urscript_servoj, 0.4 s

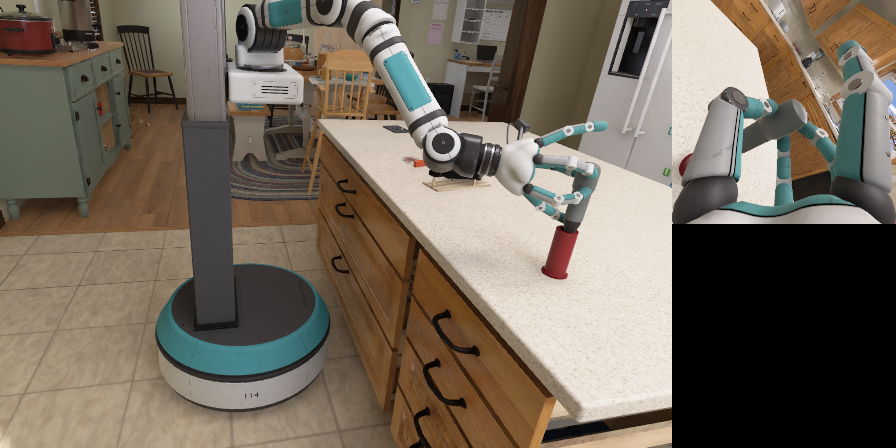R joints 65 72 61 131 50 -56, 559 -737 957, 86 -50 -7, -50 -86 -1, 35, tips 0 -26 143, 89 -29 145, 16 20 144, -15 20 144, -89 -29 145. Torso joints 680. Base. Camera -58 -1361 1184, 24 88 -41, 97 -23 6
servoj([1.1371, 1.2528, 1.0600, 2.2928, 0.8692, -0.9799])
rq_move(198)
set_thumb([0.000, -0.026, 0.143])
set_index([0.089, -0.029, 0.145])
set_middle([0.016, 0.020, 0.144])
set_ring([-0.015, 0.020, 0.144])
set_little([-0.089, -0.029, 0.145])
set_torso([0.680])
set_base([0.000, 0.000, 0.0000])

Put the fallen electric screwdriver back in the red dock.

servoj([1.1363, 1.2639, 1.0525, 2.2966, 0.8708, -0.9857])
rq_move(222)
set_thumb([0.000, 0.001, 0.126])
set_middle([0.013, -0.001, 0.134])
set_ring([-0.014, 0.000, 0.135])
